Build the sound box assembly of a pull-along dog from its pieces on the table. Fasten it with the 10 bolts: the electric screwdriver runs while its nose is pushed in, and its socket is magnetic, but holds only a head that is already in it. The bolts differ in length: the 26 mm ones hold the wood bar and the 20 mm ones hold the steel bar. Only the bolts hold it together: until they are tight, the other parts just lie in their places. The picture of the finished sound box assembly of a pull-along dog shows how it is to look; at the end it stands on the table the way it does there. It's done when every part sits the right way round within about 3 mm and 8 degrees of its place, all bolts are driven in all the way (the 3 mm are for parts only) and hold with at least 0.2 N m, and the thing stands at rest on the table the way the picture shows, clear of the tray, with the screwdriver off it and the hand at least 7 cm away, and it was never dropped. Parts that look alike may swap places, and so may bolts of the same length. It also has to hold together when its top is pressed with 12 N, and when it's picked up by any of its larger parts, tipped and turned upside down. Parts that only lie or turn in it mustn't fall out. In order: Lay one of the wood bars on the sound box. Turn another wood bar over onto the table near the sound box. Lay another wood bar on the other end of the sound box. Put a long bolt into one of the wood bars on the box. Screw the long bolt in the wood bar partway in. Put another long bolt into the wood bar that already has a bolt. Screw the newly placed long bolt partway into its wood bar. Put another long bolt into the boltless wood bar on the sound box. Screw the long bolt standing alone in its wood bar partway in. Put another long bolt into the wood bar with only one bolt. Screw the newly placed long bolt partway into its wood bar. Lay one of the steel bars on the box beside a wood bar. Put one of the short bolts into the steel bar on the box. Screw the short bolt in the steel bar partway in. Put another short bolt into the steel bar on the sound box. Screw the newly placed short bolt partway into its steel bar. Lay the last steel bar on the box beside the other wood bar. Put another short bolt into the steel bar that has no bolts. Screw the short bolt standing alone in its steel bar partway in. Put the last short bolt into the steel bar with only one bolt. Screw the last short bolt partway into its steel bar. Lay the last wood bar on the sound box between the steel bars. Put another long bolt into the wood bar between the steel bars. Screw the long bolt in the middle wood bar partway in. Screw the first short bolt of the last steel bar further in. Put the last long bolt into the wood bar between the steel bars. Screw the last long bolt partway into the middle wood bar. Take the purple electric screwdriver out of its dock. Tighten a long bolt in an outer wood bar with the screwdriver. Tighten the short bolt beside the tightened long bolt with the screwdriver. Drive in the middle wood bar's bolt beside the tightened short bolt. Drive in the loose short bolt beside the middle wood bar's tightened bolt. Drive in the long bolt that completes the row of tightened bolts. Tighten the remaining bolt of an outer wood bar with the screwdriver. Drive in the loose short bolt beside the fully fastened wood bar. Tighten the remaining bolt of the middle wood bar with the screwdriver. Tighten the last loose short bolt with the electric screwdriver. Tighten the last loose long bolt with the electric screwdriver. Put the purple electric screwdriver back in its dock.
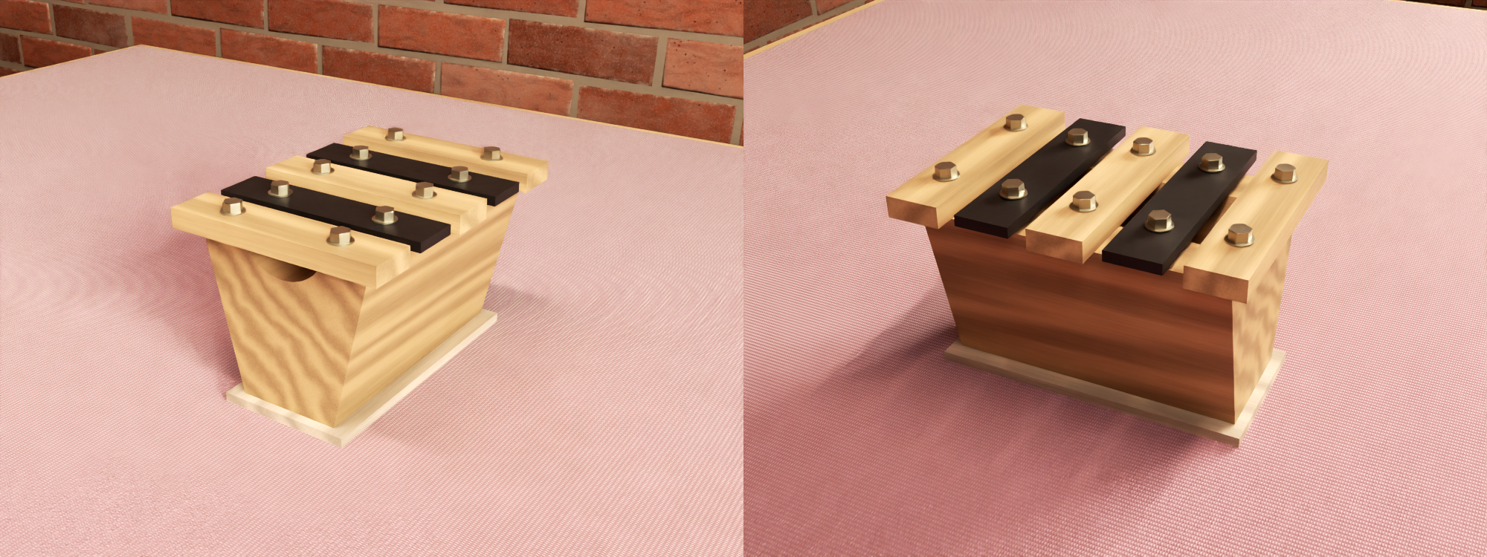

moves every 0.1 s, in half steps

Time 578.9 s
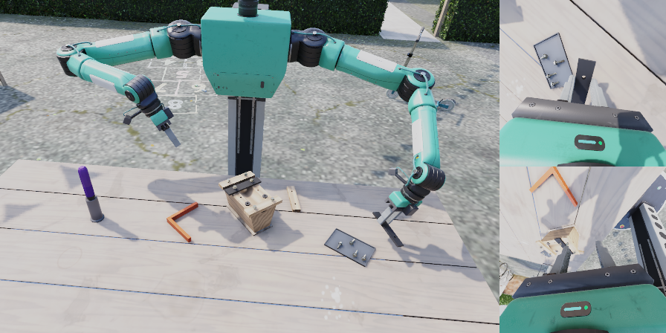C537 R447663502550586496464525590051e345613563 L620704456461592505585534541030e654616538

R591486460496500458500 L402456524508490534500
R588486458495500460500 L404458522510490534500
R588486456495500460500 L402458520512490535500
R590488456496502458500 L405456518512490535500
R590488456496502458500 L405456518512490535500
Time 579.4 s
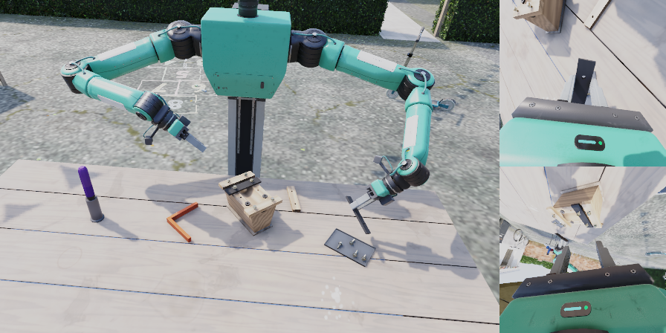C537 R471659490578562494476539589051e352624549 L594693461434575508566553553030e655616540

R588486456496500458500 L404458522514490535500e497506495
R588488458498500459500 L401458528514490535500
R586490457498502459500 L401458530514490535500
R578494464497502465500 L401456528514492535500
R566498472497502475500 L406454523516494536500
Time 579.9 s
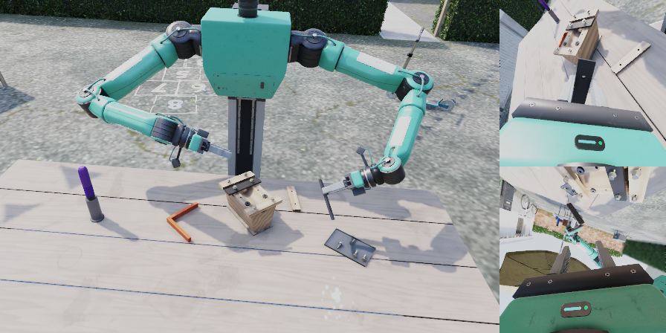C537 R494657478595532493491547588051e365642538 L568682468413549510542563565030e654619540

R557502480497502483500 L409452519516494536500
R553506490498500489500 L409452517516494536500
R545508498 L411456518516494536500
R535508501 L409456519516496536500
R518504501 L409454519516496536500
